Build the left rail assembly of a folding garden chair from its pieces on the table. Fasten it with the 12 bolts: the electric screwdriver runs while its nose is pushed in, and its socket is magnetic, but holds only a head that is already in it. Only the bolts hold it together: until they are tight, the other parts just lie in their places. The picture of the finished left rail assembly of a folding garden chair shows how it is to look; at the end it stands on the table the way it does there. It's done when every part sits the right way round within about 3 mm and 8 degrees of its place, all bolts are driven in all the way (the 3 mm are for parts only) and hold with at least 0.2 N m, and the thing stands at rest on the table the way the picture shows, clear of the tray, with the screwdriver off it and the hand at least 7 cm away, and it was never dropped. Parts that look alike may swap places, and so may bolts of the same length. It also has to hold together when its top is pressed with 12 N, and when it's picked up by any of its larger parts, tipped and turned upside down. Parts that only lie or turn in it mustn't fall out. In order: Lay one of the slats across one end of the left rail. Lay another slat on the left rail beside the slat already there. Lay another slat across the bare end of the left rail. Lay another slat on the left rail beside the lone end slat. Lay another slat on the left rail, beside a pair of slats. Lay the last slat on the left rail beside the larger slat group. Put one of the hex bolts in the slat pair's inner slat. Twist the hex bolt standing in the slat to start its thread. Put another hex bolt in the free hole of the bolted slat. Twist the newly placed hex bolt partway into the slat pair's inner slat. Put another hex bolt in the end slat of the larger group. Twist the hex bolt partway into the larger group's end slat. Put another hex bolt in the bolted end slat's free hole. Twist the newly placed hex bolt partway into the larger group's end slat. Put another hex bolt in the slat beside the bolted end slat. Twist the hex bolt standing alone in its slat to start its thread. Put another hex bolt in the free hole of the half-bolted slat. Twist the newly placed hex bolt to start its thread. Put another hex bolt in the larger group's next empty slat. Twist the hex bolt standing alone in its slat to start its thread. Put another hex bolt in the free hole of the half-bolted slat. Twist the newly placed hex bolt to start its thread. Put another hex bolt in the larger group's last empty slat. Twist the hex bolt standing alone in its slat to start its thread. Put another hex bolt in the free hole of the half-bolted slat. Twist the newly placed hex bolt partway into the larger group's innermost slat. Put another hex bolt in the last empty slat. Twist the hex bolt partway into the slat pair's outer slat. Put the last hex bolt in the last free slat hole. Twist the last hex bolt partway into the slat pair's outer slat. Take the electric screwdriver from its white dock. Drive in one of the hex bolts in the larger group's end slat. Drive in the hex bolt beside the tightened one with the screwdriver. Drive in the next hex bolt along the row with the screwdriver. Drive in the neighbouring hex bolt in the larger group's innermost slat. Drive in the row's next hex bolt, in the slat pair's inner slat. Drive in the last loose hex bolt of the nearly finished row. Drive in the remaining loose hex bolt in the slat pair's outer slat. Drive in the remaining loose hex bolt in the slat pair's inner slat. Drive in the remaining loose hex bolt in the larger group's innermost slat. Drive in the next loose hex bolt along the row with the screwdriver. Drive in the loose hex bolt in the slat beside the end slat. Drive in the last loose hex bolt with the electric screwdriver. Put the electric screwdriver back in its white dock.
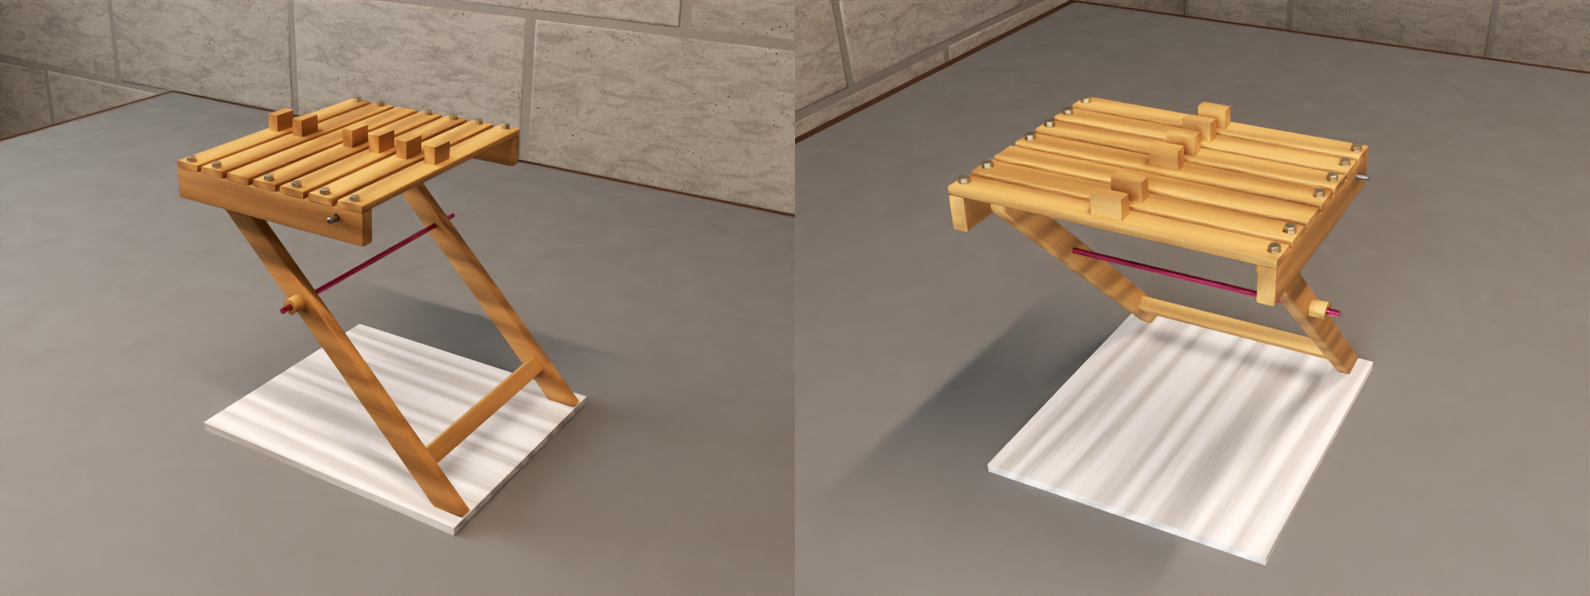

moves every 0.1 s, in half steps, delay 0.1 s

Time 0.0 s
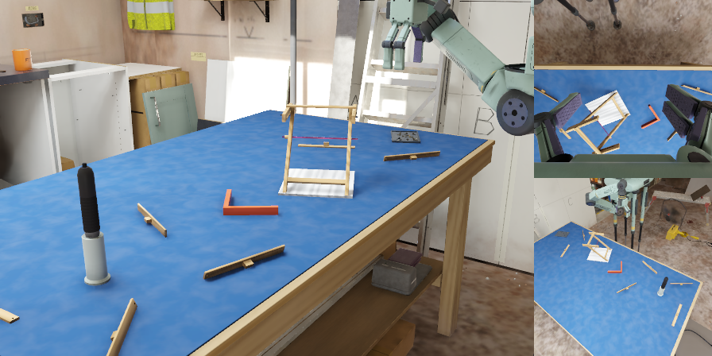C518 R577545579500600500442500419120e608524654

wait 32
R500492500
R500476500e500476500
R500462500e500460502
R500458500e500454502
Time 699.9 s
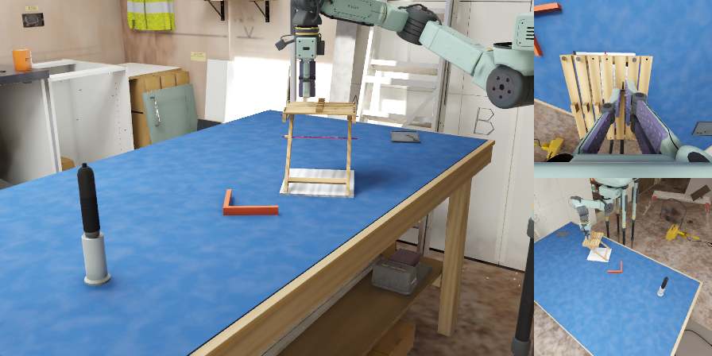C518 R527572655500600500512500599007e608531690

R498522508500496500500
R500518504
R502514502500498500500
R502508500
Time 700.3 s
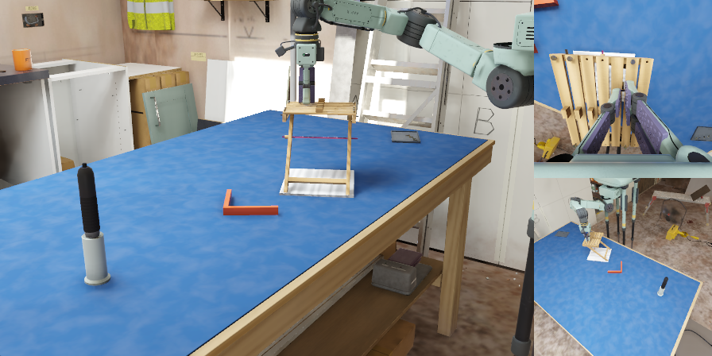C518 R527577657500600500509500600007e609534691

hold
R500502500
R500502500500500500506
hold
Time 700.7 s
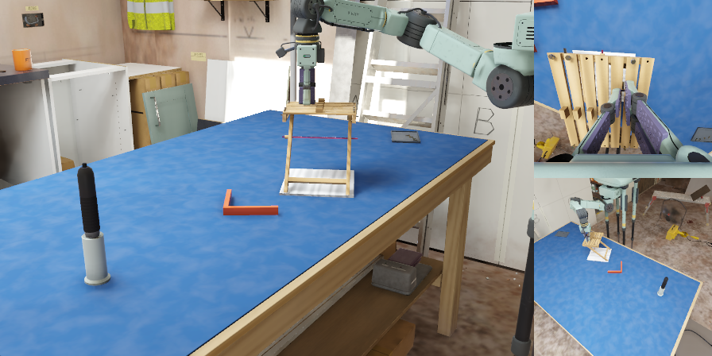C518 R528577657500600500509500600008e609534692

hold
hold
hold
hold
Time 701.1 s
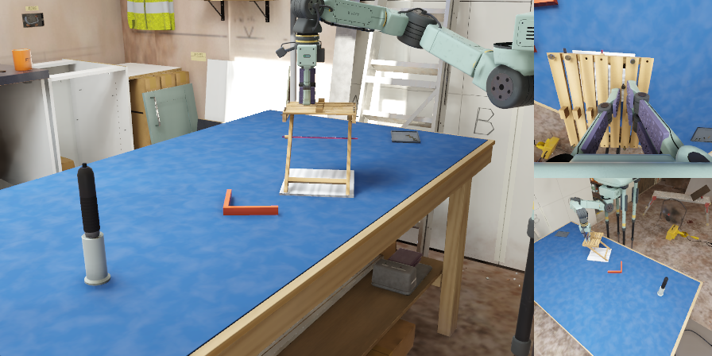C518 R528577657500600500509500600012e609534692

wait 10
R498502498
R498498498
R498494500500498500500
R500490500500490500500
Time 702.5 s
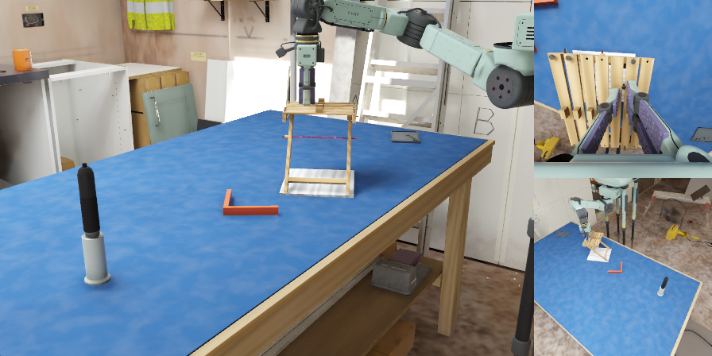C518 R527577657500600500509500600013e609534691

R500490500500478500500
R500492500500460500500
R500496502500444498500
R498498502500434498500
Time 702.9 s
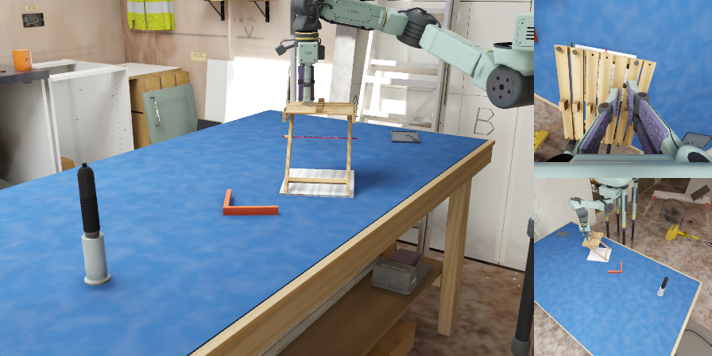C518 R527575657500600500492500600013e608534691

R498502504500426500500
R496502504502422500500
R496502504502422500500
R496500504500422500500e502490498
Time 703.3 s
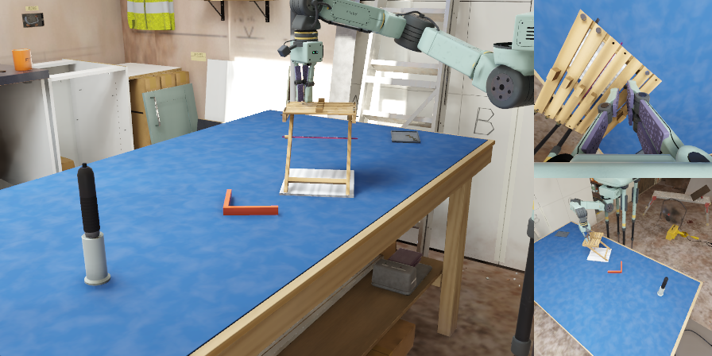C518 R527575658501600500443500582013e607536691

R496500504500420500500
R496498504500426500500
R496502502500438500500
R496502504500452500500
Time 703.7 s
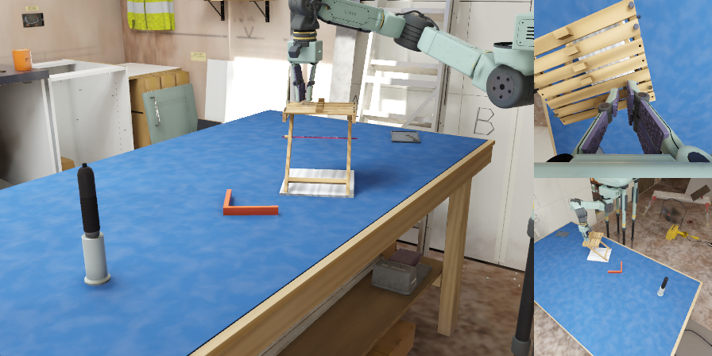C518 R526575658501600501408500539013e606536691

R498500502500468500500
R500498500500482500500
hold
hold
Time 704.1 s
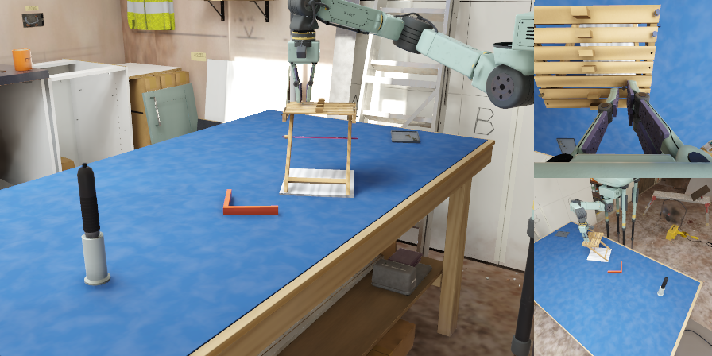C518 R525575659500600501401500514013e606537691

hold
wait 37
R498502502
R498506502500502500500
R498508502
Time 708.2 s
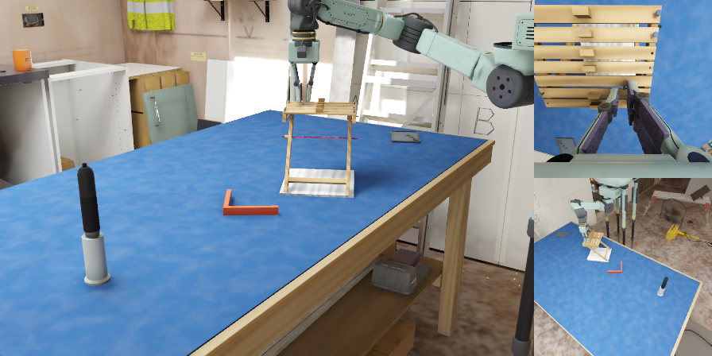C518 R525575659500600501401500514013e606538691

R498508502
R498508502
R500508502
R500506500
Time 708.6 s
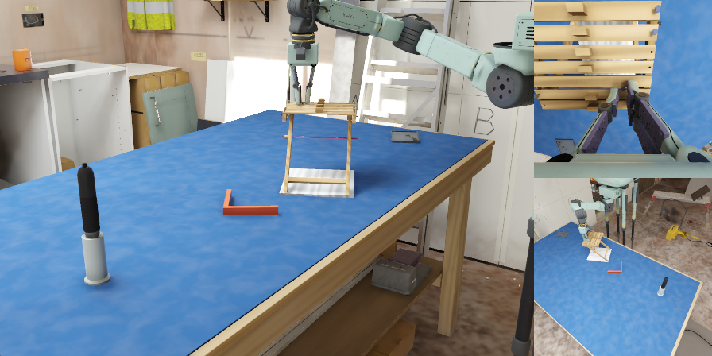C518 R525577659500600501401500515013e606538691

R500506500
hold
R500504500
hold
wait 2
